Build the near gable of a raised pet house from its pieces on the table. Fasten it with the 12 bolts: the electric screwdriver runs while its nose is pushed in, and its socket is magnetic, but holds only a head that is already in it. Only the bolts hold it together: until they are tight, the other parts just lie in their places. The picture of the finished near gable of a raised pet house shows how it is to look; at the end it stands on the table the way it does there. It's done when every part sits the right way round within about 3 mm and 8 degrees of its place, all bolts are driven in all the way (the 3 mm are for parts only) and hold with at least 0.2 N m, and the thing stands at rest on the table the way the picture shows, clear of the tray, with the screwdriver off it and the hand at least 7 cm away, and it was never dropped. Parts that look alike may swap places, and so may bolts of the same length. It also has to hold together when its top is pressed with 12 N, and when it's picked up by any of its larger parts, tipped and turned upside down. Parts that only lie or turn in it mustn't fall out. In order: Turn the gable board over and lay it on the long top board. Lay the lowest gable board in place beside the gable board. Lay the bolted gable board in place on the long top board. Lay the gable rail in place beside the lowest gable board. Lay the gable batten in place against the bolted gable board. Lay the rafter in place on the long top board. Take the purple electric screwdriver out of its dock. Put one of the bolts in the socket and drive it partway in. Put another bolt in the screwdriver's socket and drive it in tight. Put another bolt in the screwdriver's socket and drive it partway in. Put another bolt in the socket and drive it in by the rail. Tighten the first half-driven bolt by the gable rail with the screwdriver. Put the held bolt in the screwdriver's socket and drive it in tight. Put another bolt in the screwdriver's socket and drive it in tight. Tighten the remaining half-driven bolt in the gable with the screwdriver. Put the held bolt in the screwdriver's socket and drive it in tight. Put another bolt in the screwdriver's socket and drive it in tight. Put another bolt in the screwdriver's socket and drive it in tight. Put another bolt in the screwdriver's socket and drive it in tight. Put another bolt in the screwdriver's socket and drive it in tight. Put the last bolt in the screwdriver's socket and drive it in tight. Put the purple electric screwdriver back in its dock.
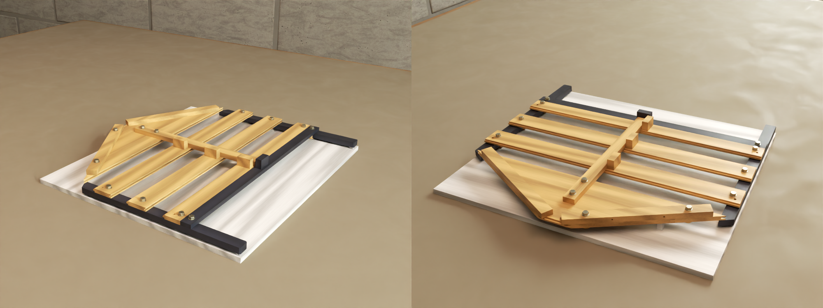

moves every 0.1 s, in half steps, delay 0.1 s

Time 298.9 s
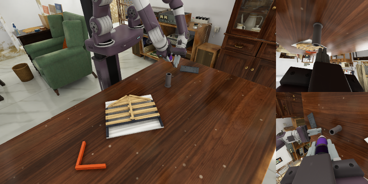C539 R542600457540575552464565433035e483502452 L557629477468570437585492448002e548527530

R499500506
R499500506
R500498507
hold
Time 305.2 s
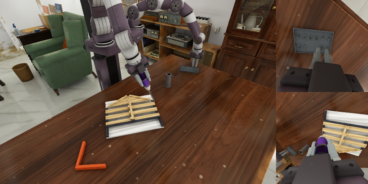C539 R499605395530595505415530457035e462499435 L608654519508599513591499458014e562544530

R401510442495524519500 L499518506
R397512447496524521500 L498508504
R395514451497524520500 L498504504500500497500
R394512460499524518500
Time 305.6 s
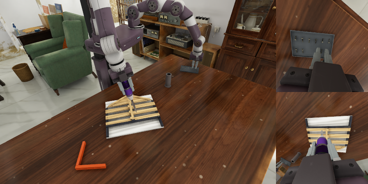C539 R478608384517599499405516472035e455500430 L609656520508599514591499458014e563547530

R393508465499524518500
R397512473499522518500
R401522479501520517500
R429532489502514513500
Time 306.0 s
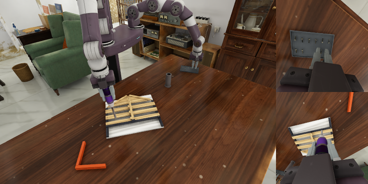C539 R456612377504600498401504488034e448503426 L608656520508599514591498458014e563547530

R464532495502508506500
R486524501501504504500
R494512502
R497504502
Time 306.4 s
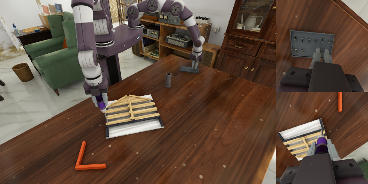C539 R451618376501600499400501492035e446507422 L609656519508599515591499458014e563547529

hold
R500498503
hold
hold
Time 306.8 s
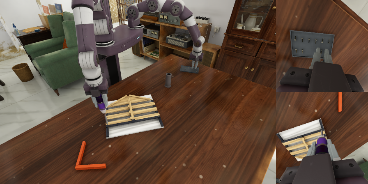C539 R451619376501600499400501492035e446508422 L608656519508599514591499458014e563547529

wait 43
R497496502
R494500505
R494502505
R496502505
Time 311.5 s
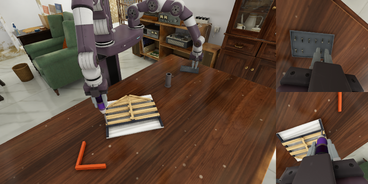C539 R450619377501600499400501492035e446508422 L608656520508599514591499458014e563547529

R498502504
R498502504
R500500503
R500498503
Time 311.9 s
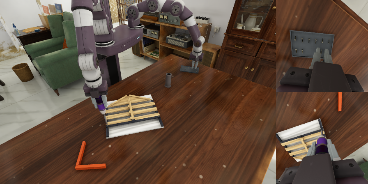C539 R450621377501600499400501492035e446509421 L608656519508599514591499458014e563547529

R500498503
hold
hold
R500496503
R500498503
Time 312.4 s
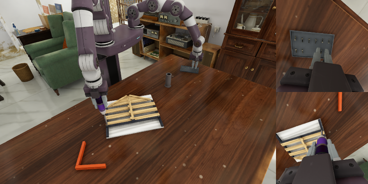C539 R450621377501600499400501492035e446509421 L608656519508599514591499458014e563547529

hold
R498498501
hold
hold
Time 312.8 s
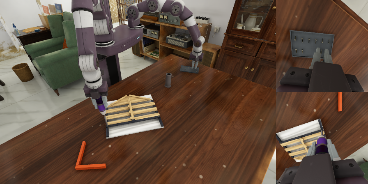C539 R450622377501600499400501492035e446510421 L608656520508599514591499458014e563547529

R500498503
hold
R500500503
R500502503
R500496503
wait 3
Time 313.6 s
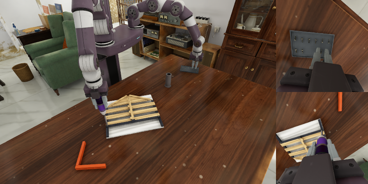C539 R450622377501600499400501492035e446510421 L608656519508599515591499458014e563547529

hold
hold
hold
hold
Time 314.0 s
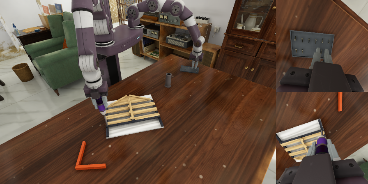C539 R450622377501600499400501492035e446510421 L608656520508599514591499458014e562547529

hold
hold
hold
hold
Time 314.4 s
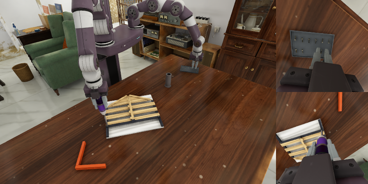C539 R450622377501600499400501492035e446510421 L608656519508599514591499458014e563547529

hold
hold
hold
hold
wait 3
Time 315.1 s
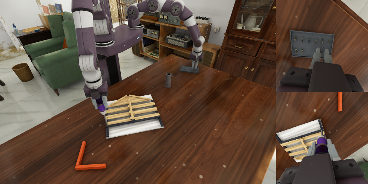C539 R450622377501600499400501492035e446510421 L608656519508599514591499458014e563547529

hold
hold
hold
hold
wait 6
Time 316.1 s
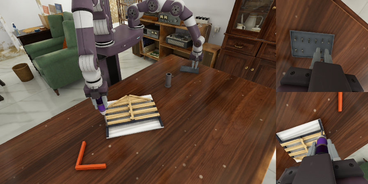C539 R450622377501600499400501492035e446510421 L608656519508599514591499458014e563547529

hold
hold
hold
hold
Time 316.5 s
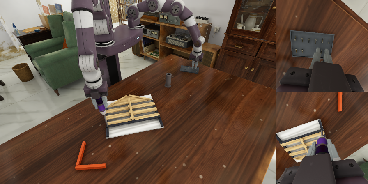C539 R450622377501600499400501492035e446510421 L608656519508599514591499458014e563547529

hold
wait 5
R500498503
hold
R498498504
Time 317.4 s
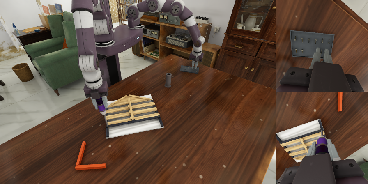C539 R450622377501600499400501492035e446510420 L608656520508599514591499458014e563547529

hold
R499498506
R500498503
R500500503
